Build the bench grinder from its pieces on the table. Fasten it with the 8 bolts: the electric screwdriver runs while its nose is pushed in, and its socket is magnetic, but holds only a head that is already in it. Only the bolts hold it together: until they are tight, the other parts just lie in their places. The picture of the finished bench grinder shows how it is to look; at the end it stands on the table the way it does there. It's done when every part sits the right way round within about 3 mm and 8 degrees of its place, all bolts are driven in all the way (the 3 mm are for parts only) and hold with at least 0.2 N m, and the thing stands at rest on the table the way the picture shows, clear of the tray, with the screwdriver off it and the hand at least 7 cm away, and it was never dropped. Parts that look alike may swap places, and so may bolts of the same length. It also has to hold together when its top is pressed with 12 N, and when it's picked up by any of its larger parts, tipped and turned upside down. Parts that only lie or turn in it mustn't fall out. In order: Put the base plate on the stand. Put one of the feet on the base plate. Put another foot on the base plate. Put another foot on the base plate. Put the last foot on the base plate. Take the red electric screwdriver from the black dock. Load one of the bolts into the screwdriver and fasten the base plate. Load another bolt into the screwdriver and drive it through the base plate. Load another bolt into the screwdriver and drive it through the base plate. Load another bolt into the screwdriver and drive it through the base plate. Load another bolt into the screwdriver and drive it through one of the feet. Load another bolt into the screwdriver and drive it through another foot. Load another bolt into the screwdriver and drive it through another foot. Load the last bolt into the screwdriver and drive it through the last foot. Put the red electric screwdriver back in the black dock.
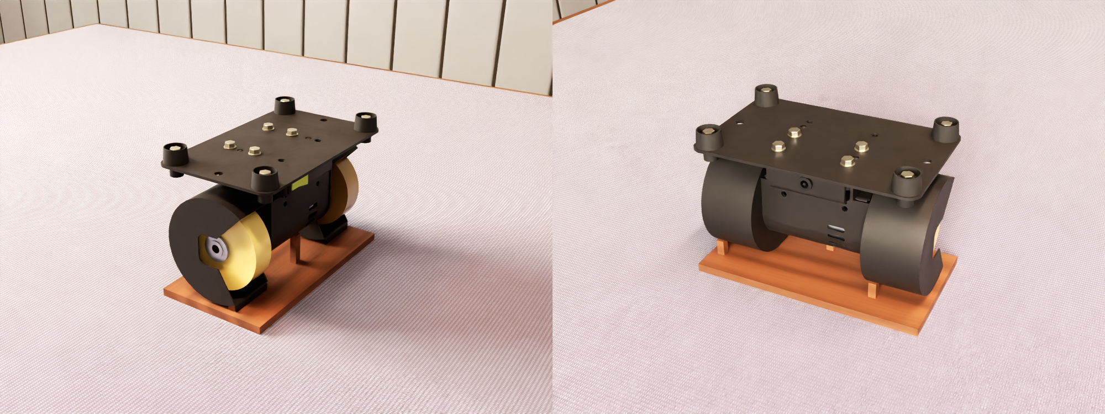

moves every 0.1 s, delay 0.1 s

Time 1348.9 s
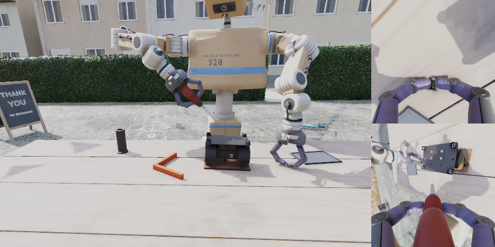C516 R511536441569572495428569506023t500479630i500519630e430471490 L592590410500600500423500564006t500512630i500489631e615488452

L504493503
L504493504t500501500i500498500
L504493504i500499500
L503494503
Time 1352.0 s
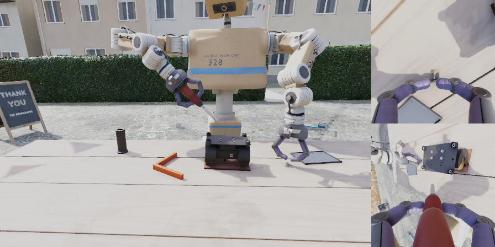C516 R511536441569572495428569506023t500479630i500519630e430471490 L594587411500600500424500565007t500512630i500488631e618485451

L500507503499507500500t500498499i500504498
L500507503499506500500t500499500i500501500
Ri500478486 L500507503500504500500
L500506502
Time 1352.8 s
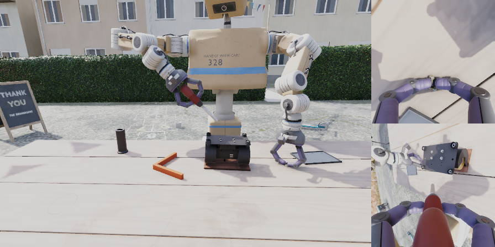C516 R512536441569572495428569506023t500480630i500519630e430471490 L593592411500600500430500571005t500511630i500490631e615489452

L497499497
L497498497
L499492499
L502487502t500501500i500499500
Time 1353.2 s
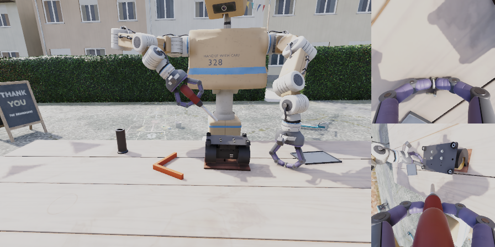C516 R511536441569572495428569506023t500480630i500519630e430471490 L591592410500600500430500571005t500511630i500490631e613490453

L503488503
L503492504
L503494504i500499500
L503494504t500501500i500499500
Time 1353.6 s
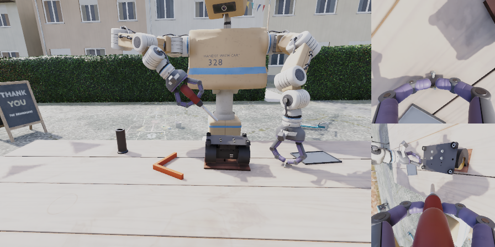C516 R512536442569572495428569506023t500480630i500519630e430471490 L592588410500600500430500571007t500512630i500489631e615486451

L504493504i500499500
L504494504
L503496503
hold
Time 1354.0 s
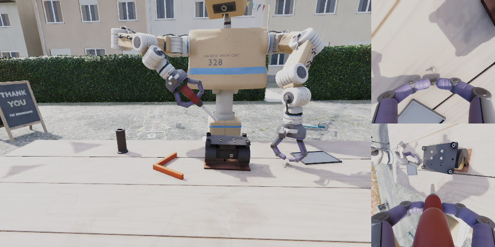C516 R512536442569572495428569506023t500480630i500519630e430471490 L593586411500600500430500571008t500513630i500488631e618484451

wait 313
Ri500478487
hold
hold
hold
hold
hold
hold
hold
hold
hold
hold
hold
hold
hold
hold
hold
hold
hold
hold
hold
hold
hold
hold
hold
hold
hold
hold
hold
hold
hold
hold
hold
hold
hold
hold
hold
hold
hold
hold
hold
hold
hold
hold
hold
hold
hold
hold
hold
hold
hold
hold
hold
hold
hold
hold
hold
hold
hold
hold
hold
hold
hold
hold
hold
hold
hold
hold
hold
hold
hold
hold
hold
hold
hold
hold
hold
hold
hold
hold
hold
hold
hold
hold
hold
hold
hold
hold
hold
hold
hold
hold
hold
hold
hold
hold
hold
hold
hold
hold
hold
hold
hold
hold
hold
hold
hold
hold
hold
hold
hold
hold
hold
hold
L501496502500496500500
L501492502500491500500
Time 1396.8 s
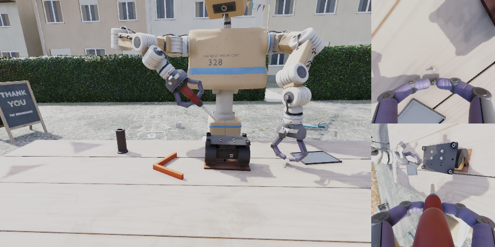C516 R511536441569572495428569506023t500480630i500519630e430471490 L593586411500600500428500570008t500513630i500488631e618484451

L502485501500482500500
L501478501500473500500
L501471502500464500500
L500467502500457500500
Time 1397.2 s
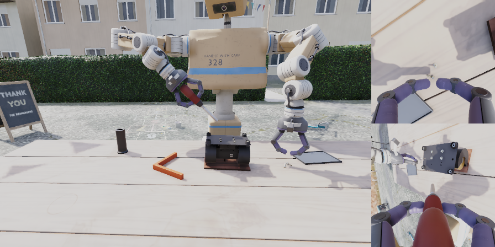C516 R511536441569572495428570506023t500480630i500519630e430471490 L593577411500600499407500537008t500513630i500488631e621479450

L500466503500456500500
L501464504500455500500
L503464503501454500500
L504464501501454500500e501481501
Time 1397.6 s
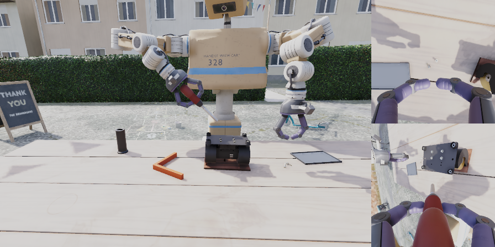C516 R512536442569572495428570506023t500480630i500519630e430471490 L593562412500600499405500469008t500513630i500488631e626472450

L503465502501455500500e499474503
L503464503500455500500e499473504
L503464503500454500500e498473504
L504465502501454500500e496475505
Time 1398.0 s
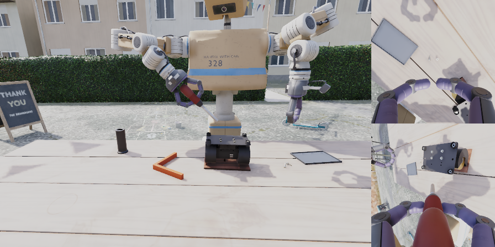C516 R511536441569572495428570506023t500480630i500519630e430471490 L594546412500600499446499416008t500513630i500488631e628460452

L504474502501455500500e495483504
L503483502501454500500e496491503
L503498502500455500500e498500500
L504513502500455500500
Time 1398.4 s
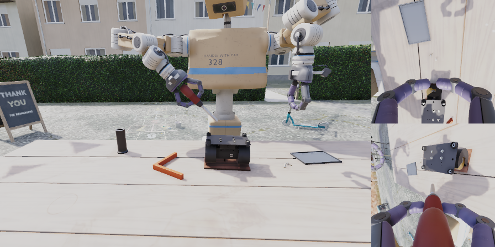C516 R511536442569572495428569506023t500480630i500519630e430471490 L594540413501600500512500401008t500513630i500488631e628455453

L504523502500454500500
L504527502500455500500e500523495
L503529503500454500500e500520496
L503529504500454500500
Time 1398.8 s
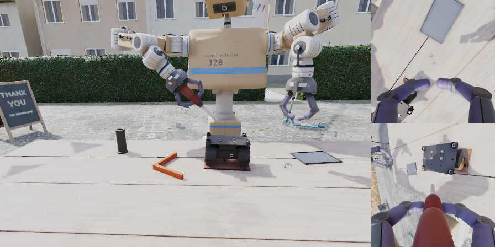C516 R512536441569572495428569506023t500480630i500519630e430471490 L595552413501600501573500432008t500513630i500488631e629464451

L503529503499454500500
L503530501499455501500
L503531501499455501500
L503534501500454500500
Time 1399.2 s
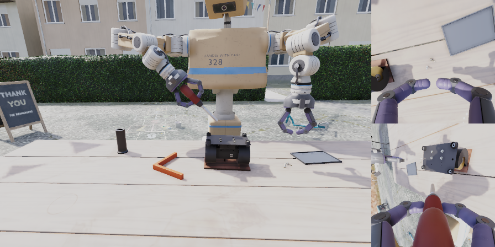C516 R511536441569572495428569506023t500480630i500519630e430471490 L596566413500600500600500495008t500513630i500488631e630476450

L502533502500456500500
L500532503499458500500
L500529503499463500500
L501524503499472500500
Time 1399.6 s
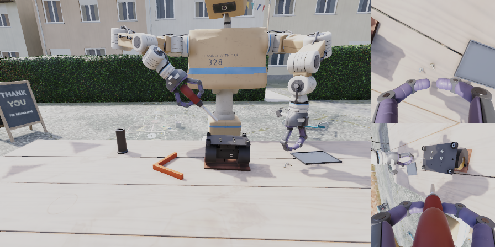C516 R512536441569572495428569506023t500480630i500519630e430471490 L596580413500600501584499555008t500513630i500488631e627489451

L502517502499483500500
L501510501499492501500
L501504501
L501500502500499500500
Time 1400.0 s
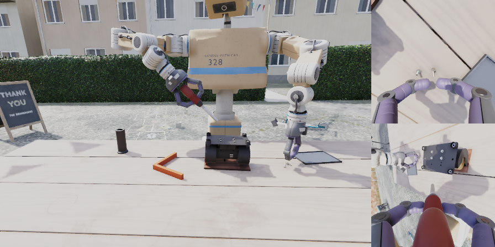C516 R511536441569572495428569506023t500480630i500519630e430471490 L596586413500600500573500568008t500513630i500488631e626493452

hold
hold
hold
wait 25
L502501502
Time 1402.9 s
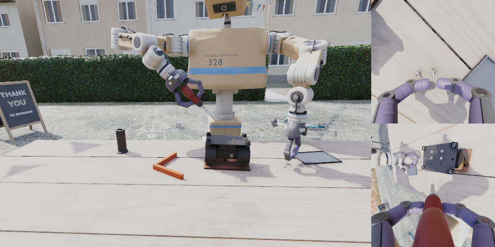C516 R511536441569572495428569506023t500480630i500519630e430471490 L596586413500600500573500568008t500513630i500488631e625493452

L502505502
L503508503500499500500
L504508503
L504507502499499500500
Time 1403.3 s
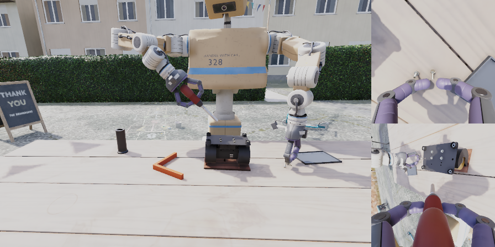C516 R511536441569572495428569506023t500480630i500519630e430471490 L597589413500600501572500569008t500513630i500488631e624495452

L502507502
L501506501
L501505501
L501505501
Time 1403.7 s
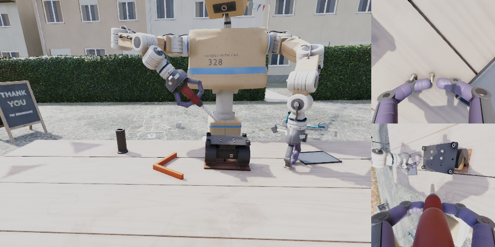C516 R511536441569572495428569506023t500480630i500519630e430471490 L597593413500600500572500569008t500513630i500488631e623497453

L501506502
L501507502i500499501
L501510502t500500502
L501511502t500500501i500500501
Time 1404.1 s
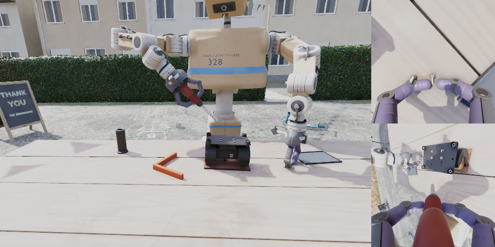C516 R511536442569572495428570506023t500480630i500519630e430471490 L597594412500600500572500569007t500512627i500489628e621498454

Lt500495500i500508498
L502510503t500490497i500515493
Lt500489496i500517491
Lt500492498i500514494
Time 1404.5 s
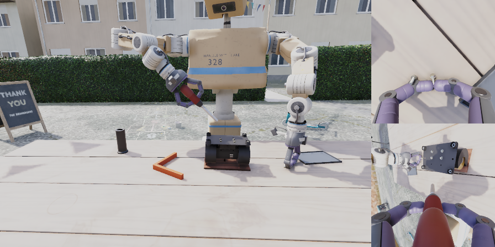C516 R512536442569572495428569506023t500480630i500519630e430471489 L597594412500600500572500569000t500509624i500493625e620499454

L502508504
hold
Lt500492498
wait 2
L502507504
L502504504
Ri500478486 L502501504
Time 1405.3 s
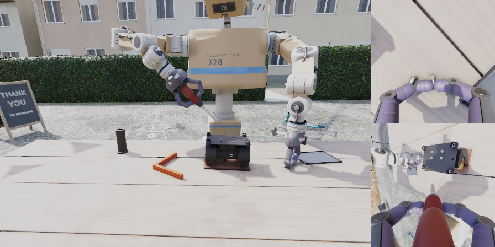C516 R511536442569572495428569506023t500480630i500519630e430471490 L597594412500600499572501569000t500509625i500493625e620498454

L502499505i500514493
L502496504i500514492
L502494504t500492496i500515491
L501490503t500489494i500517489
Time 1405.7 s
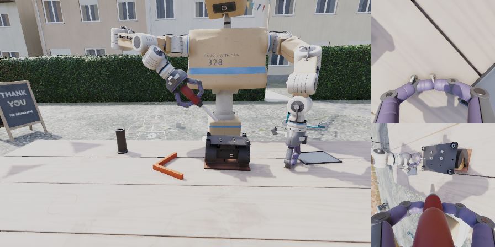C516 R512536441569572495428569507023t500480630i500519630e430471490 L597593412500600500572500569000t500508627i500493628e623497453

L500482503t500488494i500518488e505487496
L501479504
L501486503
L501495502i500519486
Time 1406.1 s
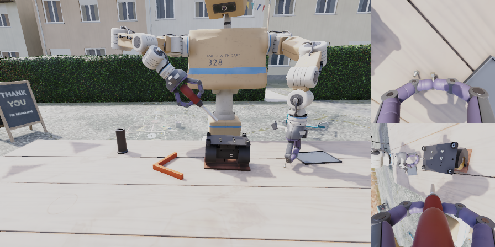C516 R511536441569572495428569506023t500480630i500519630e430471490 L597587413500600499572500569000t500508628i500493629e626493452

Lt500489492
hold
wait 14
L501499502
L501501502
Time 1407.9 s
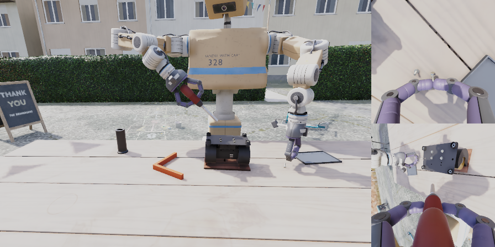C516 R512536441569572495428569506023t500480630i500519630e430471490 L597587413500600500572500569000t500508628i500493629e626493452

L500503503i500519485
L500505502
L501506501500499500500
L501507501
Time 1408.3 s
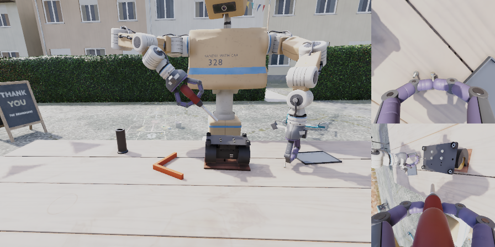C516 R512536441569572495428569506023t500480630i500519630e430471490 L597589413500600500572500570000t500507628i500493629e624494452

L501507501
L502505501
L502502501
hold
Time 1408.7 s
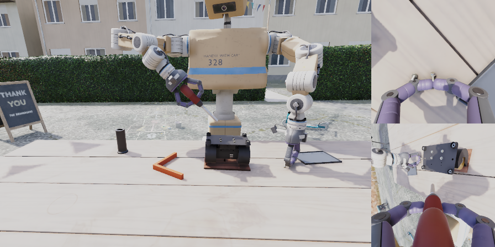C516 R511536441569572495428569506023t500480630i500519630e430471490 L597592413500600500571500570000t500507628i500493629e622496453

L501499502
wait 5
Lt500493496i500512492
Lt500499499i500503499
Lt500502500i500498500
hold
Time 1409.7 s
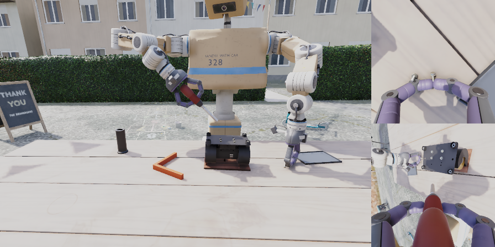C516 R511536441569572495428569506023t500480630i500519630e430471490 L597592413500600500572500570000t500508628i500493629e622496453

hold
Li500498501
Lt500501501i500498501
Lt500501501
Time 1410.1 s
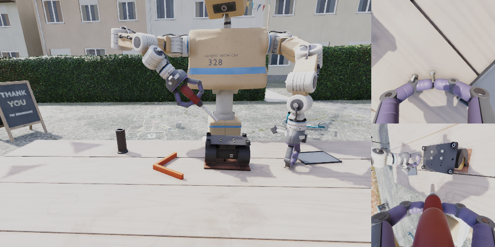C516 R511536441569572495428569506023t500480630i500519630e430471490 L597592413500600500572500570002t500510628i500491629e622496453

Lt500503502i500497501
hold
L502496502
L502493502t500501500
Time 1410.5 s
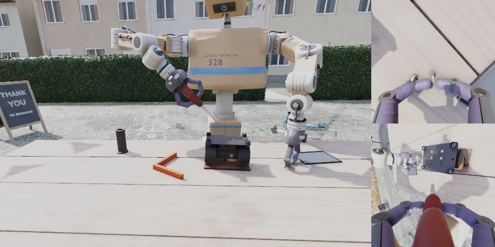C516 R511536441569572495428569506023t500480630i500519630e430471490 L597592413500600500572500570007t500512630i500488630e623496453

L501490502
L501487502
L501487503
L501490503
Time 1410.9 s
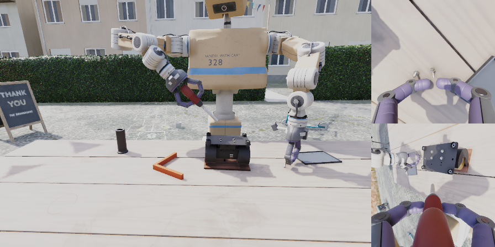C516 R511536441569572495428569506023t500480630i500519630e430471490 L597588413500600500571500570008t500513630i500488630e625494452

L501493502
L501496502
hold
hold
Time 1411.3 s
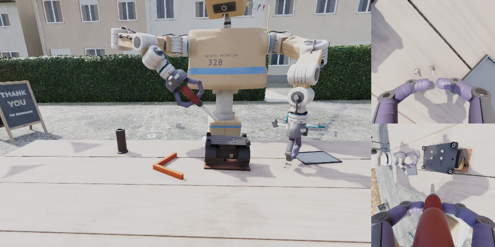C516 R511536441569572495428569506023t500480630i500519630e430471490 L597586413500600500572500570008t500513630i500488630e626493452

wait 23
L501500502501499500500
L501504503501497500500
L500507504500496500500
L500508505499495501500
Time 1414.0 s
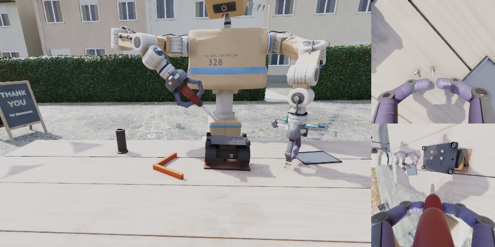C516 R511536441569572495428569506023t500480630i500519630e430471490 L597588413500600501569499572008t500513630i500488630e624494452

L501508505499495501500
L502507504
L502506502
L501505501
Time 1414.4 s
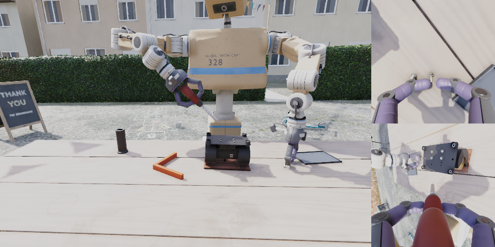C516 R512536442569572495428569506023t500480630i500519630e430471490 L597592414499600500566500575008t500513630i500488630e625497453

L502505501
L502505502500500500500
L502507502i500499501
L502509502t500501502
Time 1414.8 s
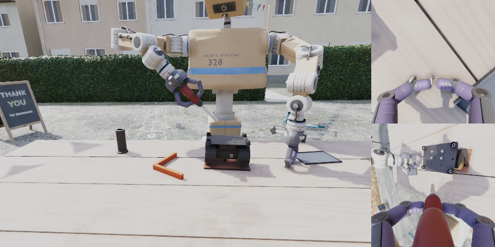C516 R511536442569572495428570506023t500480630i500519630e430471490 L597593414500600500566500575007t500513628i500488629e623498453

L503510503t500500501i500500501
Lt500495499i500508497
Lt500490496i500516492
Lt500488496i500518491
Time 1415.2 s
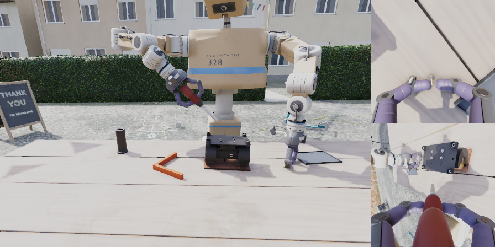C516 R511536442569572495428570506023t500480630i500519630e430471490 L597594414500600500566500575002t500510625i500491626e622498454

Lt500491498i500514494
hold
Lt500492498
hold
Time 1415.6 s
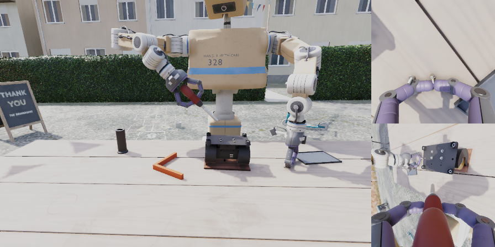C516 R511536442569572495428569506023t500480630i500519630e430471490 L597594414499600500566500575000t500509625i500493625e622498453

L502507503
hold
L502506503
L502503503
L502501503i500514493
L502498503
L502495503
